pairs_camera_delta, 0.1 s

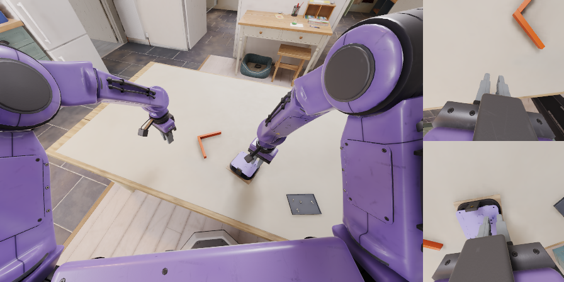R 196 93 663, 0 59 81, 77 52 -38, 16. L -188 -11 664, -1 59 80, 76 52 -38, 18. Base. Camera 652, 0 -59 -81

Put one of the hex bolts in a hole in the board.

R: position x=-1 y=-25 z=-32 | L: position x=+0 y=+0 z=+0 | base forward=+0 left=+0 turn_left=+0.0
